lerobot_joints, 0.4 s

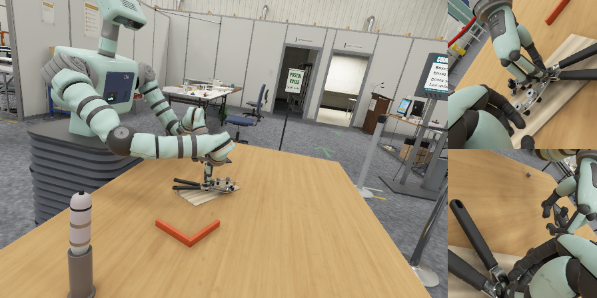R joints 62 27 -33 61 118 -108 -44, 555 -106 43, -1 0 -100, -32 95 0, 1, tips 13 34 104, 20 48 105, 6 47 104. L joints 44 11 -32 102 50 -104 54, 507 -5 65, 0 0 -100, -87 49 1, 4, tips 14 -27 90, 15 -52 92, 5 -36 62. Torso joints 205. Base. Camera 739 -945 449, -16 94 -30, 97 21 14
{"right_j1.pos": 61.5, "right_j2.pos": 27.4, "right_j3.pos": -32.6, "right_j4.pos": 60.8, "right_j5.pos": 118.4, "right_j6.pos": -108.4, "right_j7.pos": -44.1, "right_grip.pos": 1, "right_thumb_x.pos": 13.0, "right_thumb_y.pos": 33.7, "right_thumb_z.pos": 103.6, "right_index_x.pos": 20.1, "right_index_y.pos": 47.6, "right_index_z.pos": 105.1, "right_middle_x.pos": 5.6, "right_middle_y.pos": 47.3, "right_middle_z.pos": 104.4, "left_j1.pos": 43.8, "left_j2.pos": 11.4, "left_j3.pos": -32.1, "left_j4.pos": 102.4, "left_j5.pos": 50.1, "left_j6.pos": -104.3, "left_j7.pos": 53.6, "left_grip.pos": 5, "left_thumb_x.pos": 14.5, "left_thumb_y.pos": -27.4, "left_thumb_z.pos": 90.2, "left_index_x.pos": 15.0, "left_index_y.pos": -51.8, "left_index_z.pos": 91.6, "left_middle_x.pos": 5.1, "left_middle_y.pos": -36.3, "left_middle_z.pos": 62.5, "t1.pos": 204.9, "forward.pos": 0.0, "left.pos": 0.0, "turn_left.pos": 0.0}

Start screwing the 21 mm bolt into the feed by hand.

{"right_j1.pos": 48.7, "right_j2.pos": 33.8, "right_j3.pos": -30.7, "right_j4.pos": 87.0, "right_j5.pos": 88.4, "right_j6.pos": -82.5, "right_j7.pos": -3.3, "right_grip.pos": 0, "right_thumb_x.pos": 12.8, "right_thumb_y.pos": 36.1, "right_thumb_z.pos": 103.0, "right_index_x.pos": 20.0, "right_index_y.pos": 46.4, "right_index_z.pos": 104.9, "right_middle_x.pos": 5.6, "right_middle_y.pos": 46.3, "right_middle_z.pos": 104.1, "left_j1.pos": 43.9, "left_j2.pos": 11.3, "left_j3.pos": -32.1, "left_j4.pos": 102.4, "left_j5.pos": 50.2, "left_j6.pos": -104.4, "left_j7.pos": 53.7, "left_grip.pos": 5, "left_thumb_x.pos": 14.6, "left_thumb_y.pos": -27.3, "left_thumb_z.pos": 89.8, "left_index_x.pos": 15.0, "left_index_y.pos": -51.5, "left_index_z.pos": 91.6, "left_middle_x.pos": 5.1, "left_middle_y.pos": -36.3, "left_middle_z.pos": 62.6, "t1.pos": 204.4, "forward.pos": 0.0, "left.pos": 0.2, "turn_left.pos": 0.0}
